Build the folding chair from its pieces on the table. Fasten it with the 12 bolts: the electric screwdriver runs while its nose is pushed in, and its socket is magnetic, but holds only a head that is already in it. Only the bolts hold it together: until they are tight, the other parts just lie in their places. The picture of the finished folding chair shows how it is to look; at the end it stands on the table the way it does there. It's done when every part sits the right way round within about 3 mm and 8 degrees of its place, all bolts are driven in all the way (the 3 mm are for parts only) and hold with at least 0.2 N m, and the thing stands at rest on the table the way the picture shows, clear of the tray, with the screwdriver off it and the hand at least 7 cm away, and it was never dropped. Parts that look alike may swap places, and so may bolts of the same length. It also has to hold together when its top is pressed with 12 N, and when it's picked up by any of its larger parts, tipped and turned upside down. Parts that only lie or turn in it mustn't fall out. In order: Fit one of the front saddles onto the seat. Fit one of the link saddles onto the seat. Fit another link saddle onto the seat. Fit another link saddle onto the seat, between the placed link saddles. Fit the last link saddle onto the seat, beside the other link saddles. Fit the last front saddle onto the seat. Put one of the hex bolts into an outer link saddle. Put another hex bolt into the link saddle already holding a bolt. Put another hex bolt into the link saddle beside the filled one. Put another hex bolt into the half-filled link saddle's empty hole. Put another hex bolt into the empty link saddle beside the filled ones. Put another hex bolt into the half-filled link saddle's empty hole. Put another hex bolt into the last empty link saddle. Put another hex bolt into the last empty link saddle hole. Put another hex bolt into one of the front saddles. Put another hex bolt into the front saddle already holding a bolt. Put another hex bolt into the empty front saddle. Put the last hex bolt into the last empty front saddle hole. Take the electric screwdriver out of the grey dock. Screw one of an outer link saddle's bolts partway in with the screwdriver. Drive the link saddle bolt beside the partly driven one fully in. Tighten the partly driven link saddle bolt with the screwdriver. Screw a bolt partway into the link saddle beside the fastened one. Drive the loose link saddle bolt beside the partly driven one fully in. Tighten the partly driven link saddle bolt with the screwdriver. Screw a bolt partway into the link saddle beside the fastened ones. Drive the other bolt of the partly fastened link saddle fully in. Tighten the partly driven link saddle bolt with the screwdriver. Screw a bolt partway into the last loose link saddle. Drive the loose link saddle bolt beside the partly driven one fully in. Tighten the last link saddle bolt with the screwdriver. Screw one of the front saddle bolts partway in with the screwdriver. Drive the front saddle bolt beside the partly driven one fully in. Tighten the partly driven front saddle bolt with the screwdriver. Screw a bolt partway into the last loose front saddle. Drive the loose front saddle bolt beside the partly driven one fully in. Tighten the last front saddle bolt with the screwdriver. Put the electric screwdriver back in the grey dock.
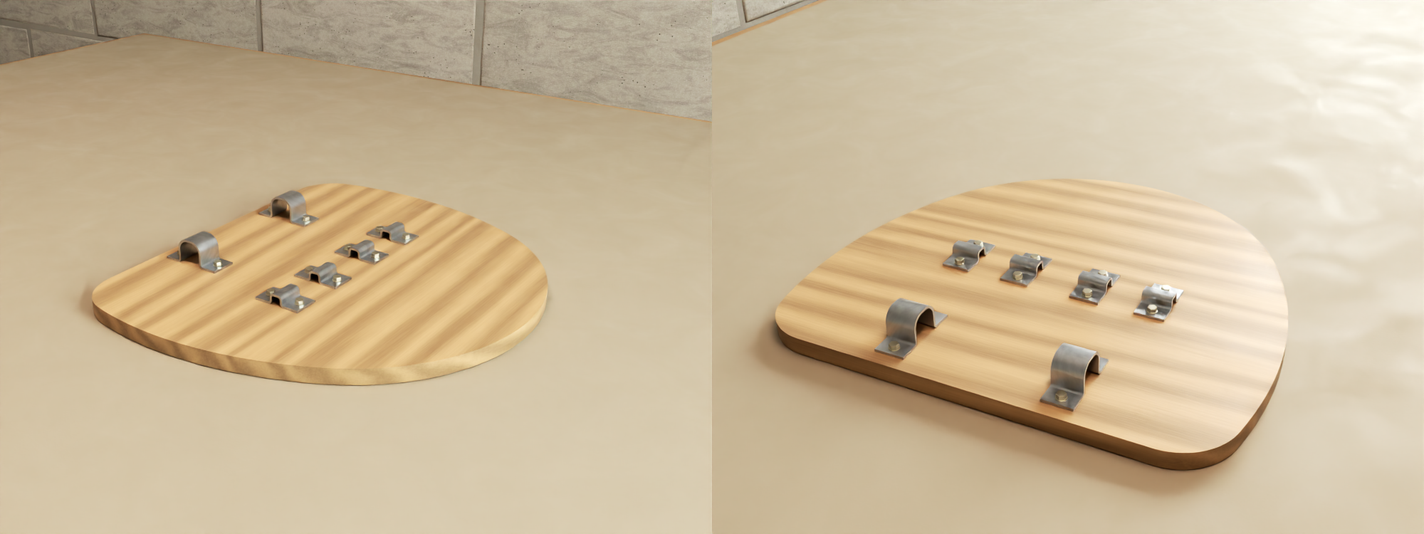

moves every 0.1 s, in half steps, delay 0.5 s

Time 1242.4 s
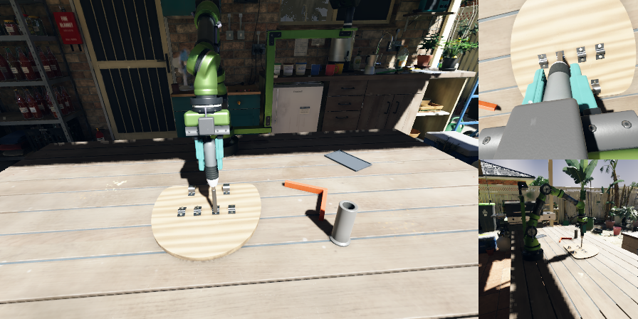C527 R481565364501599484400500495032e477479445

R499500502
R497500500
hold
R500500497
hold
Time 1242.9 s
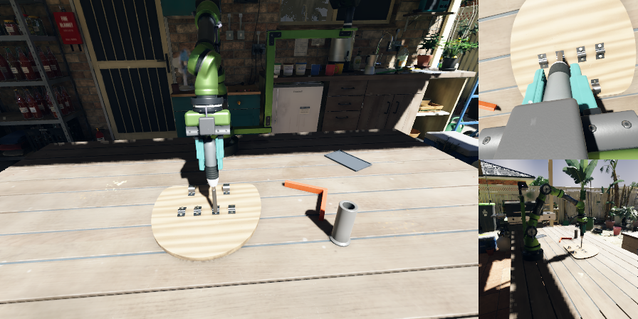C527 R481565364500599484400500495032e477479446

hold
R502500501
hold
hold
hold
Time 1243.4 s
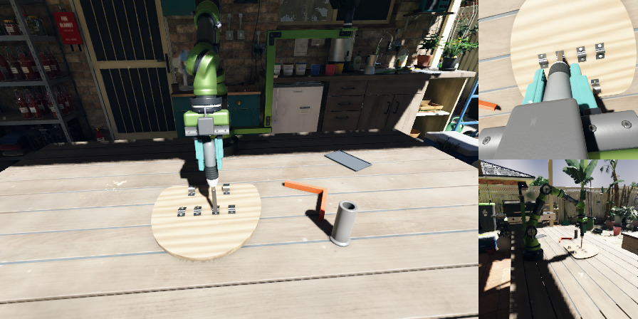C527 R481565364501599484400500495032e477479445

hold
hold
R500502500
R500504500
R500508500
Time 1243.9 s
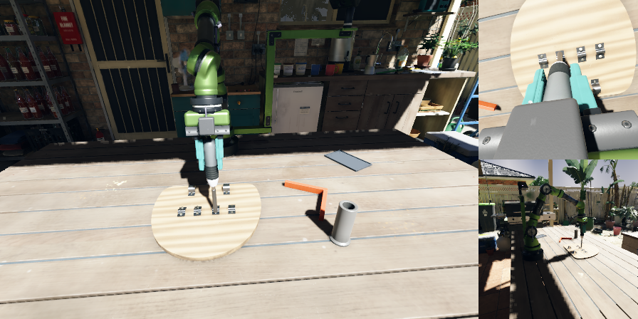C527 R481565364501599484400500495032e477479445

hold
R500508500
hold
hold
R501506498
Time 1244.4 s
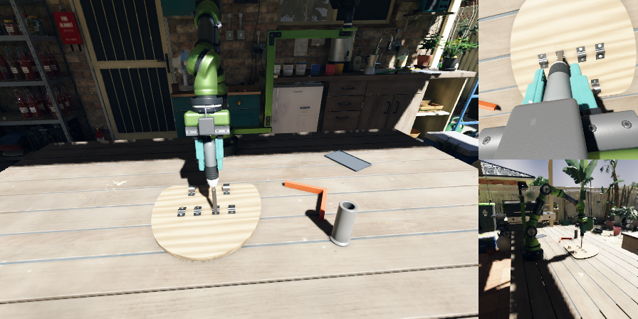C527 R481565364501599484400500495032e477479445

R501508498
hold
R503508500
R502508501
R500508503
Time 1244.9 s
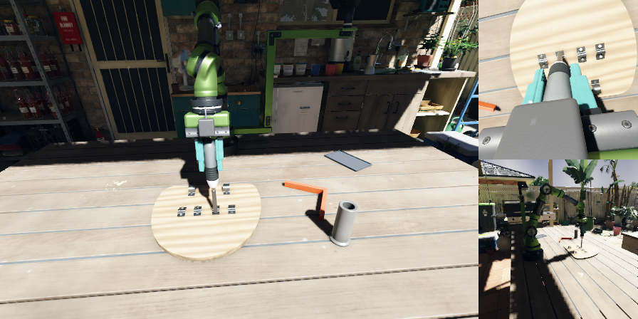C527 R481565364501599484400500495032e477479445

hold
R499508502
hold
R498508499
hold
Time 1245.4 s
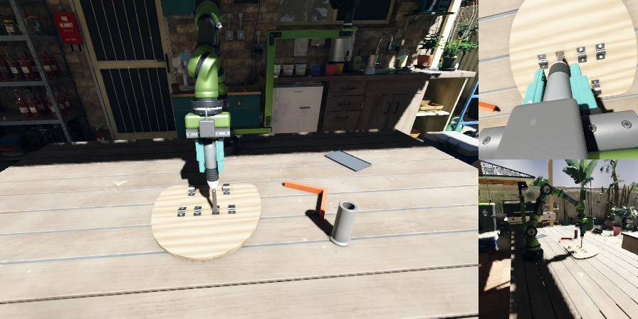C527 R481566364501599484400500495032e477479445

R501508498
hold
R500508500
R500508500
hold
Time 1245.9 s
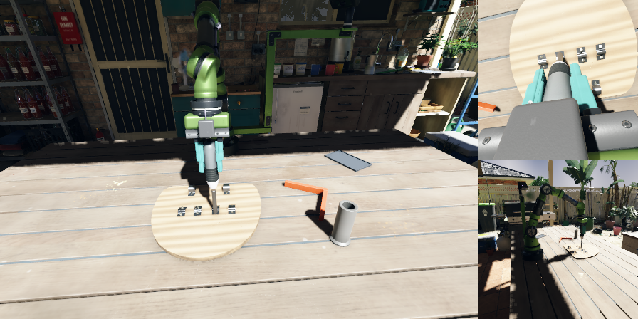C527 R481566364501599484400500495032e477479445

R500508500
hold
R500510500
hold
hold
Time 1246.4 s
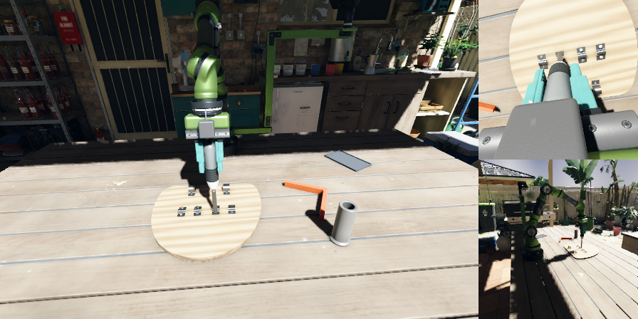C527 R481566364501599484400500495032e477479445

hold
hold
hold
hold
hold
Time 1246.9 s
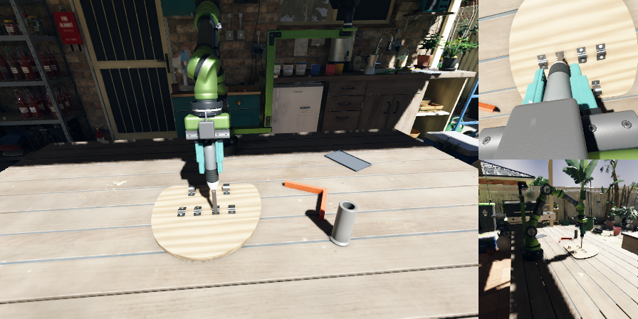C527 R481567364501599484400500494032e477479445

hold
hold
R500510500
hold
hold
R500508500
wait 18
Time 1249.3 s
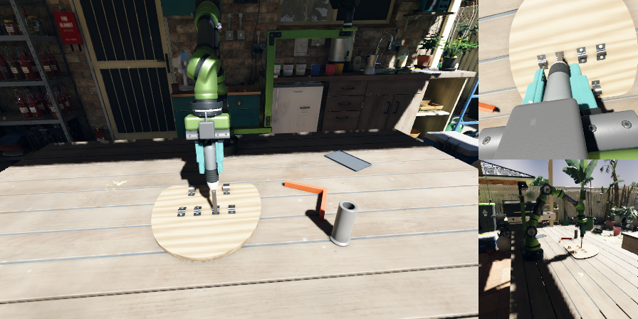C527 R481567364501599484400500495032e477479444

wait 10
R500504500498496499500
R500500500498494499500
R500496500500494500500
R500494500500494500500
R500492500500494500500
R501486498500494500500
R501478498
R501480498
R500488500
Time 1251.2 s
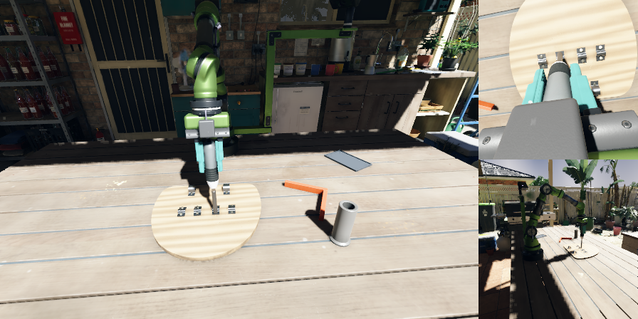C527 R481566364502599484400500491032e477479445

hold
R500498500
hold
hold
hold
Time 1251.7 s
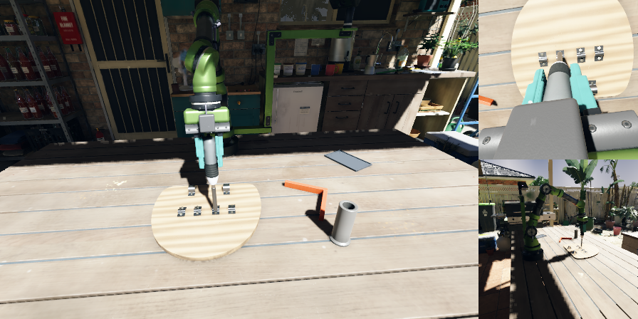C527 R481562364502599484401500488032e477478446

R497498500500502500500
R482500500500508500500
R464500498500514500500
R446500498500522500500
R439500497499526502500
R456502499499518502500
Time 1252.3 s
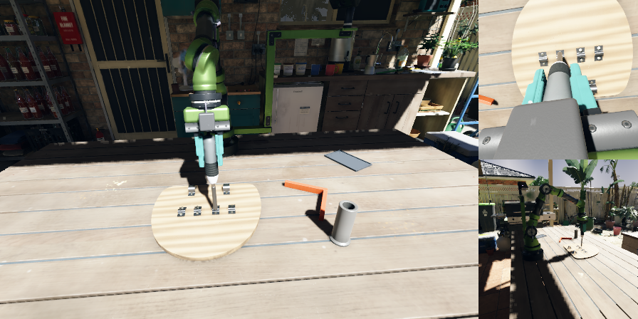C527 R481562364502599484401500489032e477478446

R480506501500508500500
R494504500
hold
hold
hold
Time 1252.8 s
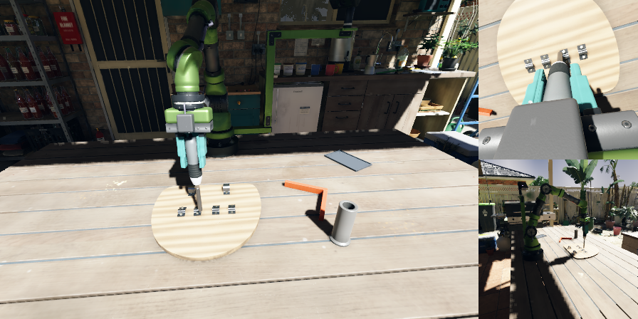C527 R469563363499599483400500506032e475479446

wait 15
R502500501
R500502503
R500504503
hold
R502504501
R502504501
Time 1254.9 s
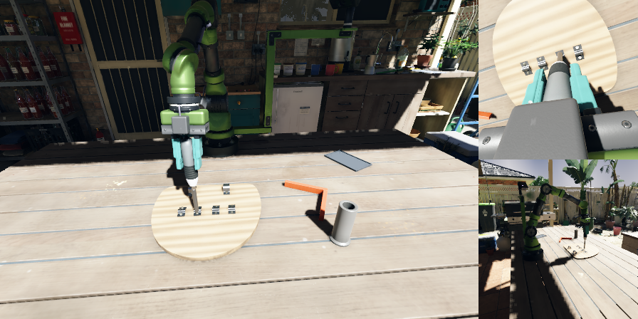C527 R469564364499599484400500507032e475479445

R502504501500500500500
hold
hold
hold
hold
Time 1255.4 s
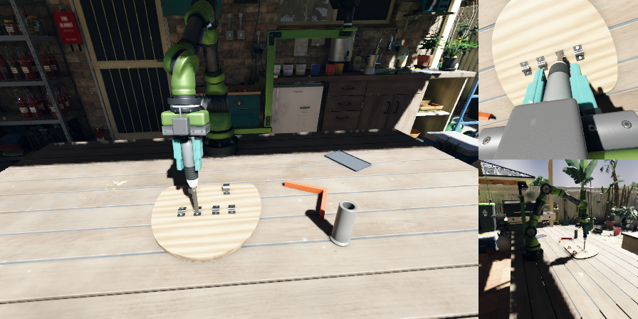C527 R469564364498599483400500507032e475479445

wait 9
R500504497504502501500
R502504486513502503500
R505504473522500506500
R509506468526500507500
R509508468526500507500
R509510468526500507500
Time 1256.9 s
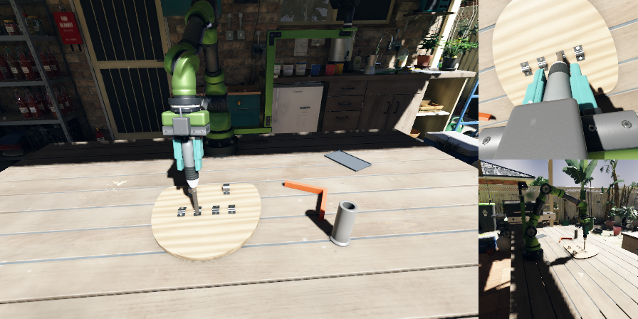C527 R469564363498599484400499507032e475479445

R508510470522500506500
R507510483512500505500
R504508495
hold
R500506500
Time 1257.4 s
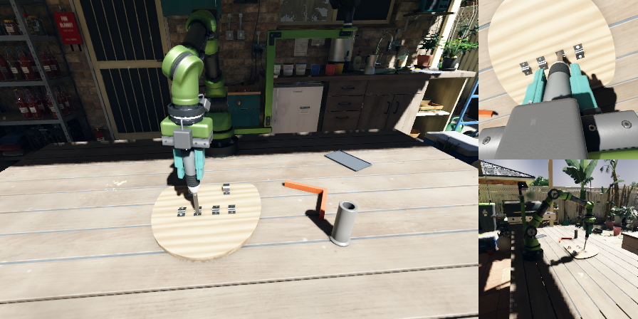C527 R471566355492599508401491506032e477489427

R500506500
R497504503497500497500
R495498514487500494500
R495492527477500493500
R494492532474500493500
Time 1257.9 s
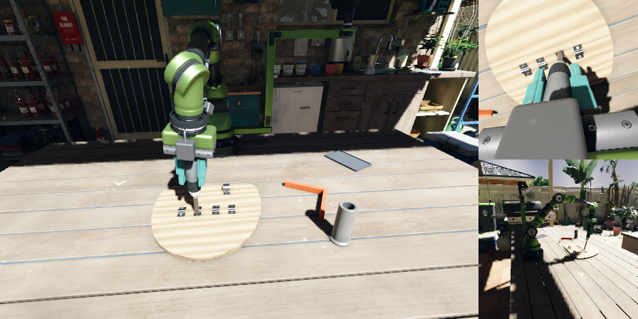C527 R472567354490599512401489506032e478494422

R492494533473500492500
R491496535473500492500
R492496530477500493500
R495498517487500497500
hold
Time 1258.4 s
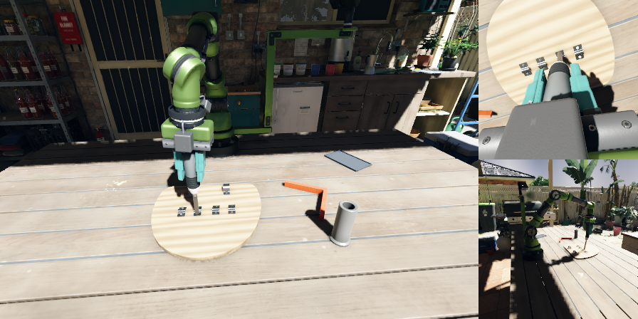C527 R470566358494600499400494507032e476485433

hold
hold
hold
hold
hold
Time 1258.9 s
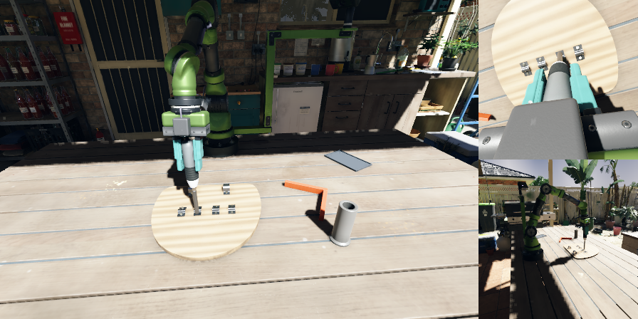C527 R469565364498598483400500507032e475479446

hold
hold
hold
hold
hold
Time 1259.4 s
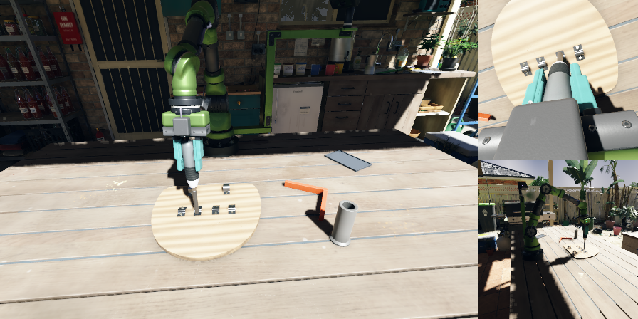C527 R469565364498598483400500507032e475479446

R500504500
R498506499
R498508499
R499508502
hold
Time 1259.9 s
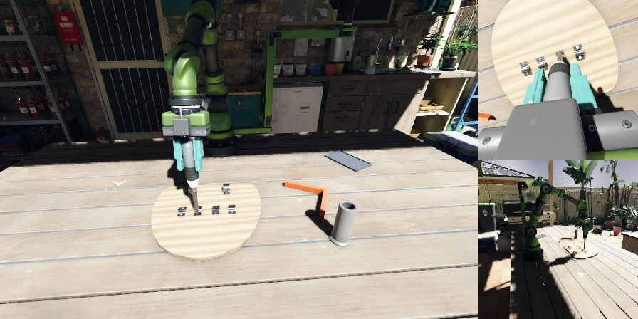C527 R469565364498598483400500507032e475479446

hold
hold
hold
hold
hold
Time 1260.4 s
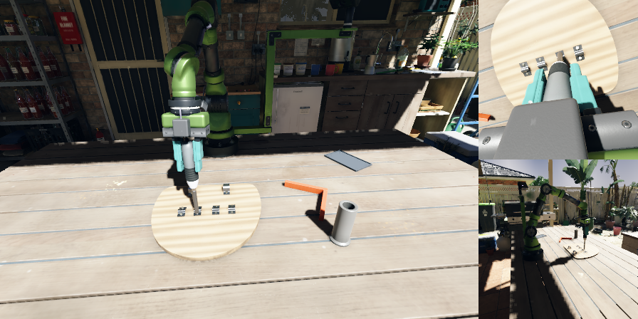C527 R469565364499599483400500507032e475479445

hold
hold
R500502500
R500500500
hold
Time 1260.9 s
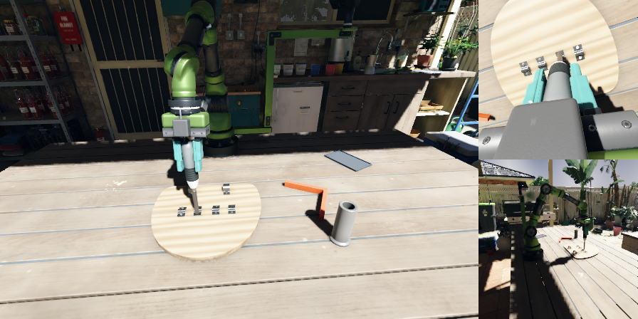C527 R469565364499599483400500507032e475479445

hold
hold
hold
hold
hold
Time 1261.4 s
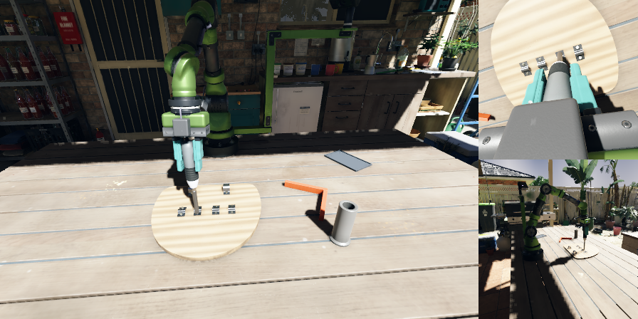C527 R469565364499599483400500507032e475479445

R500500500500496500500
R500500500500494500500
R500498500500494500500
R500494500500494500500
R500490500500494500500
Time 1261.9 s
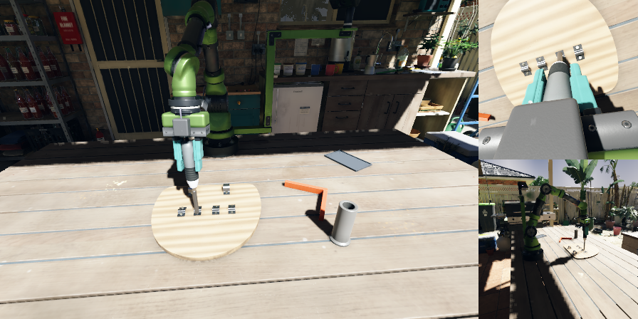C527 R469565364499599483400500507032e475479445

R500484500500494500500
R500480500
R500480500
hold
hold
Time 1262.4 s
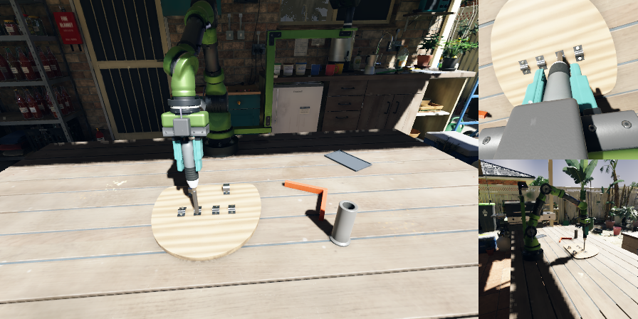C527 R469565364500599483400500502032e474479446

hold
hold
hold
R500498503
R499498510500504500500
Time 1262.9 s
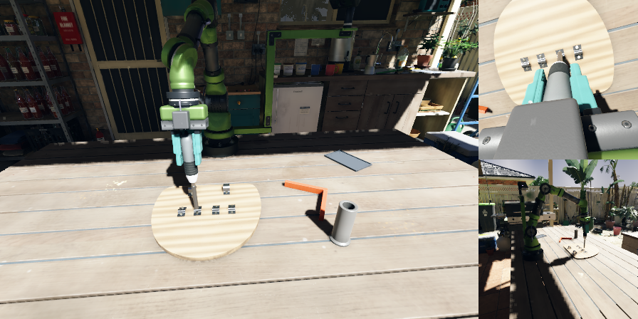C527 R469561364500599483400500500032e474478447

R498500520502508501500
R498504530503508500500
R498506530501508498500
R498506517500506500500
R500504506
R502502501
hold
R500500500
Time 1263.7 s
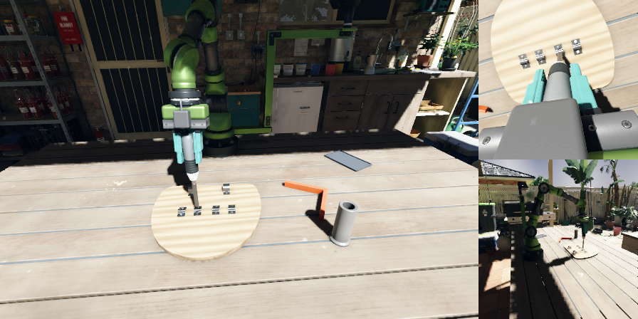C527 R468562369499599484400500505032e475477451

hold
hold
hold
hold
hold
hold
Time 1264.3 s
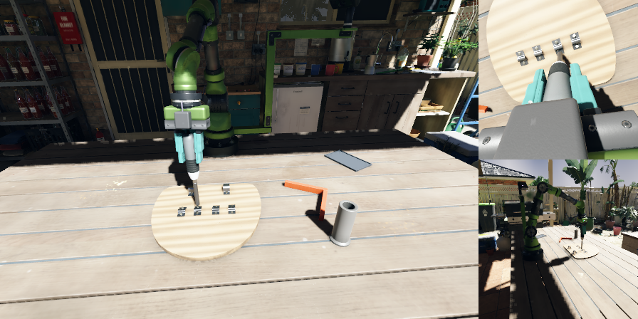C527 R468563370498599484400500507032e475476451

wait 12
R500500500
R501506498
R501508498
R502506501
R502504501
hold
R500502500
hold
hold
hold
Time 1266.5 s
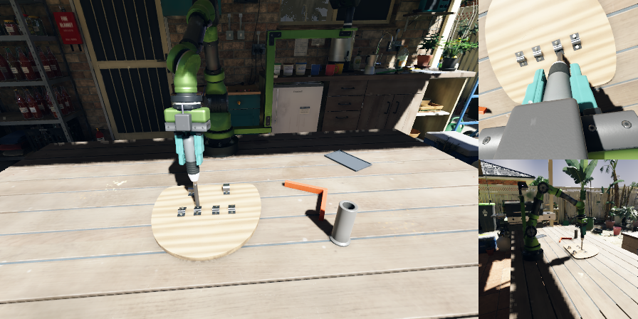C527 R468564370498599484400499507032e475477451

hold
hold
hold
hold
R499502502498500496500
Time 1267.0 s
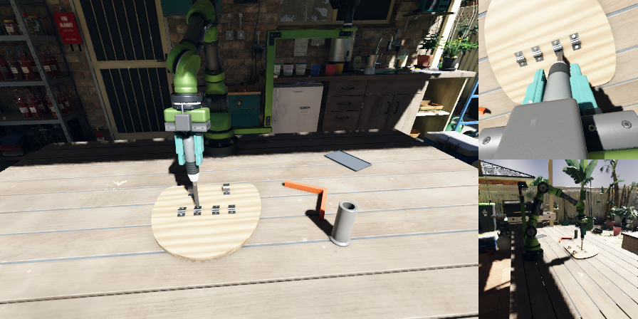C527 R468564370498599484400499507032e475477451

R486502507495500488500
R474500512493500478500
R470502513491500474500
R468506515490500475500
R470510513490500475500
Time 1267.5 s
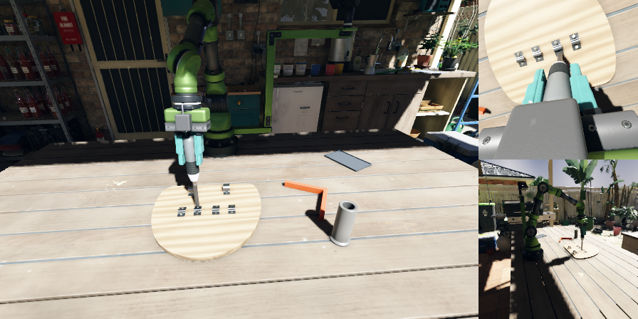C527 R468565370498599483400500507032e475477451

R472512513490500478500
R485512508495500488500
hold
R500504500
hold
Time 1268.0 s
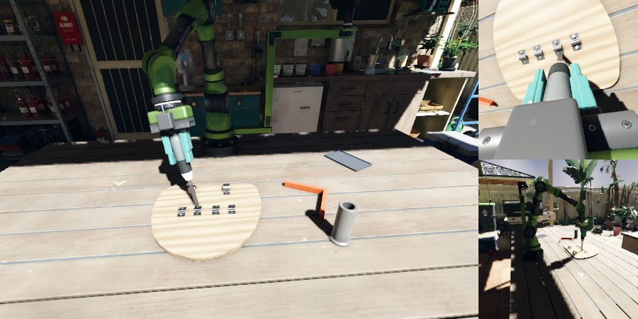C527 R459566374522594474403524506032e470476454

hold
R504504501502500504500
R515498495506500511500
R526494488511500521500
R532494485513500525500
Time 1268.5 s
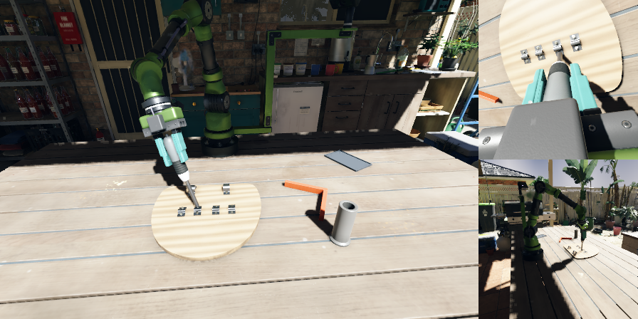C527 R458567375525593472404528505032e468476454

R533496487513500525500
R533498487511500523500
R530500487510500522500
hold
R505502497502500504500
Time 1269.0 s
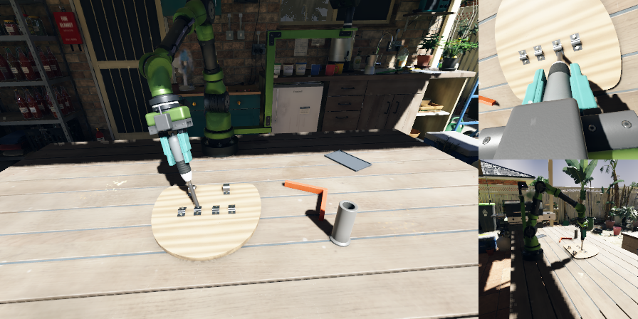C527 R464565372511597478401513507032e472476454

R501502498500500500500
hold
hold
hold
hold
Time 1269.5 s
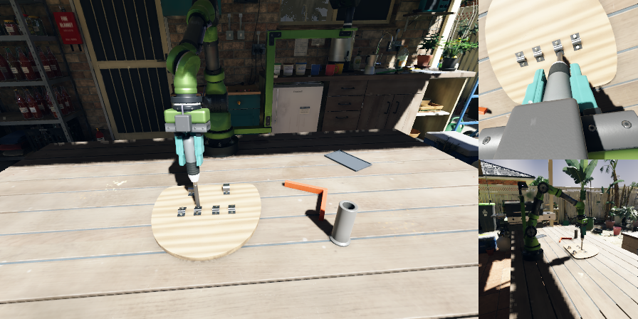C527 R468565370498599484400500507032e475477450

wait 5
R500502500
R499504502
R499506502
R500506500
R500506500
hold
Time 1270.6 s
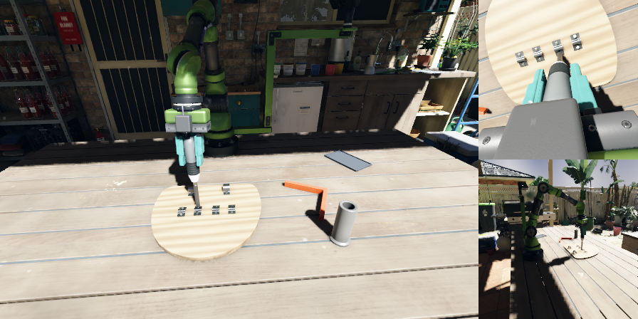C527 R468565370498599484400499507032e475477450

R500506500
R500506500
R500508500
hold
hold
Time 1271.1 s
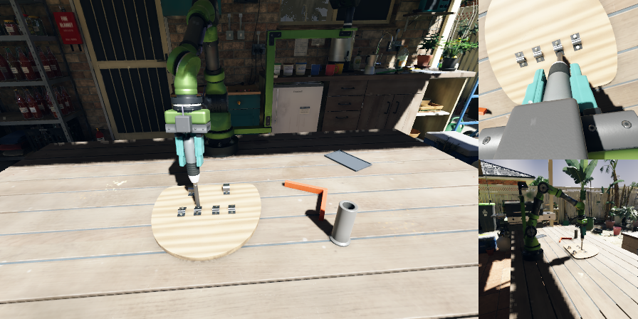C527 R468565370498599484400500507032e475477450

hold
R500506500
R500508500
hold
hold
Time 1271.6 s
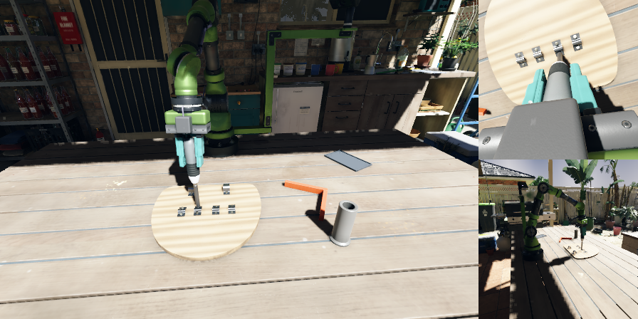C527 R468566370498599484400500507032e475477450

hold
hold
hold
R500508500
hold
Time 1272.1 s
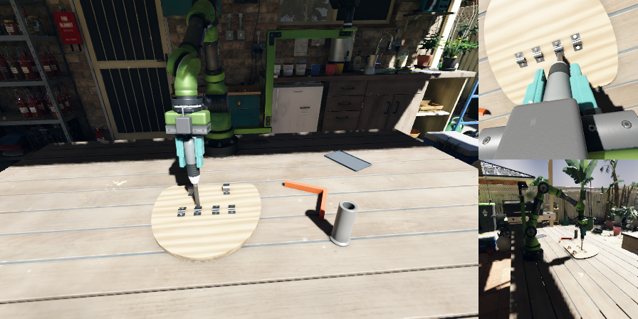C527 R468566370498599484400500507032e475477450

hold
hold
hold
hold
hold
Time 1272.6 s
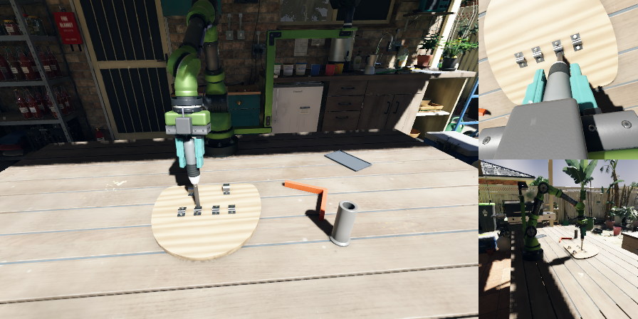C527 R468566370498599484400500507032e475477450

R500508500
hold
hold
hold
hold
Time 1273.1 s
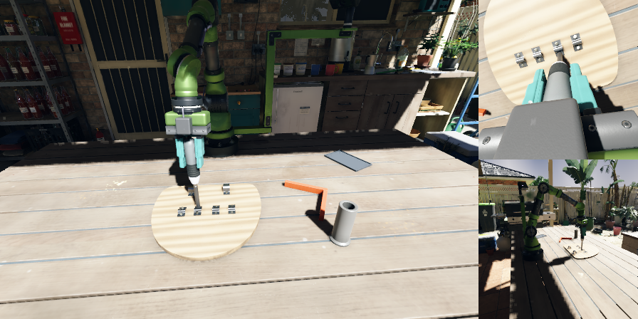C527 R468566370498599484400500507032e475477450

hold
hold
hold
R500508500
hold
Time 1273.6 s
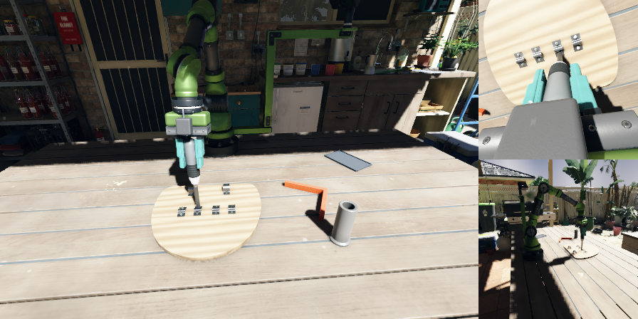C527 R468567370499599484400500507032e475477450

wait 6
R500506500
R499502502500498500500
R499500502500494500500
R500496500500492500500
R500494500500492500500
R500492500500494500500
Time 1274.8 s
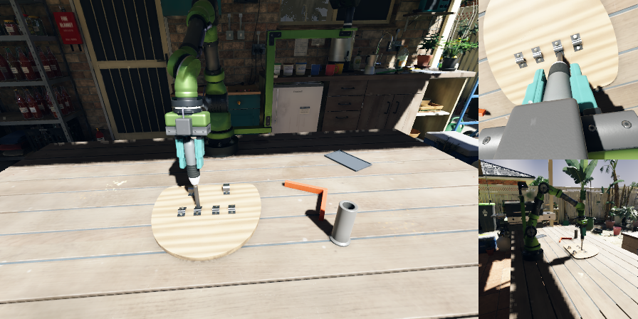C527 R468567370498599484400500507032e475477450

R500486500500496500500
R500478500
R498478499
R498486499
hold
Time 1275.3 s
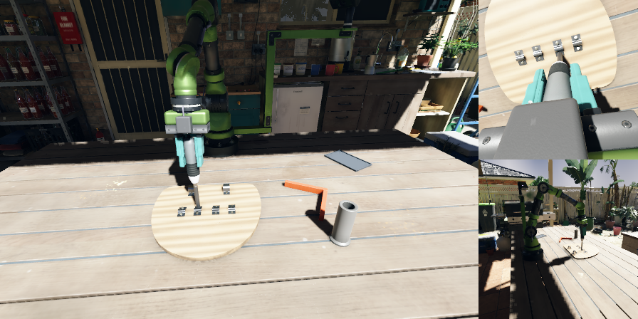C527 R468566370500599483400500501032e475477450

hold
hold
hold
hold
R501498493500502500500
